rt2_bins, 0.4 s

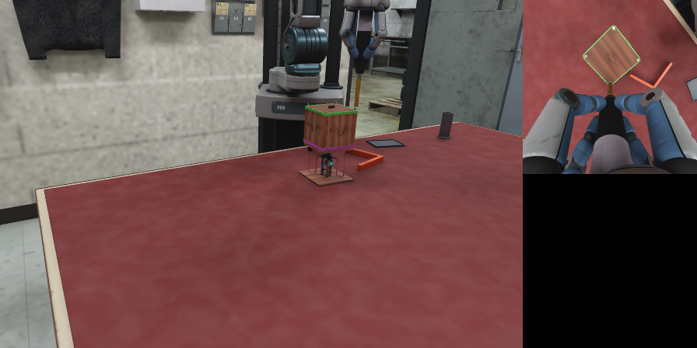R 461 192 1105, -1 0 -100, -55 84 0, 25, tips 0 -20 156, 22 0 157, 0 24 157, -22 0 156. Base. Camera 1516 47 1169, -93 -9 -36, -10 99 2

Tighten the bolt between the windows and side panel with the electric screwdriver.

0 128 127 123 128 128 128 238 128 128 128 128 128 128 128 128 128 128 128 128 128 128 128
